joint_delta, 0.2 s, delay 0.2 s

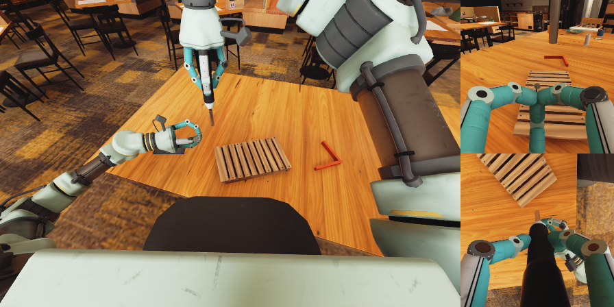R joints 109 0 -76 72 -126 137 79, 472 70 381, -2 2 -100, -59 81 3, 22, tips 0 -17 146, 20 11 147, -16 8 147. L joints 28 54 -40 112 -62 39 -140, 474 114 192, 30 -95 -10, -81 -31 50, 0, tips 0 7 133, 7 -4 133, -7 -4 133. Torso joints 333. Base. Camera 100 4 598, 58 1 -81, 2 -100 0

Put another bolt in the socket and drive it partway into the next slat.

R504431495409493481521485t502518490i470484480m525489484 L503497495500495495506501t500496498i495504496m505503497 B500500500
